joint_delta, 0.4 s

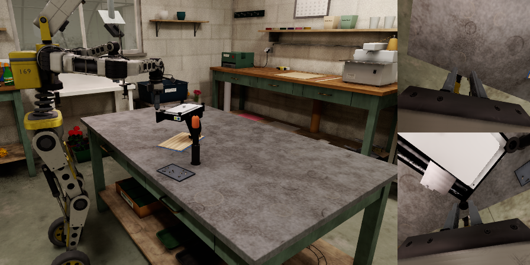R joints 84 45 -87 87 86 -89 -132, 499 -238 985, -1 0 -100, -11 -99 0, 22. L joints 77 59 -67 114 88 -104 73, 400 260 1051, 0 0 -100, 34 -94 0, 30. Torso joints 471. Base. Camera 30 -1643 1336, 43 85 -32, 89 -45 0

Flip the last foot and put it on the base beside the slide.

R497499482497498520500490 L497500498500497503499501 T502 B500500500
